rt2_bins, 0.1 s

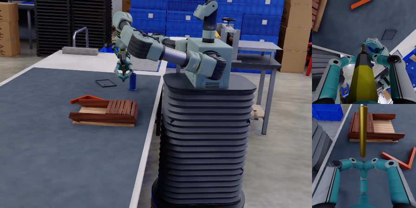R 448 -161 115, 7 81 -58, 84 -36 -40, 0, tips 0 -9 132, 6 4 131, -7 4 131. L 455 -89 251, -3 -48 -88, 87 -45 22, 27, tips 0 20 144, 10 -20 143, -22 1 143. Base. Camera 489 1777 652, -11 -94 -33, -99 10 5

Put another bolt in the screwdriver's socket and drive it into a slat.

0 128 128 128 128 128 128 255 128 128 128 128 128 128 128 128 128 129 127 126 128 128 129 234 128 128 128 128 128 128 128 128 128 128 128 128
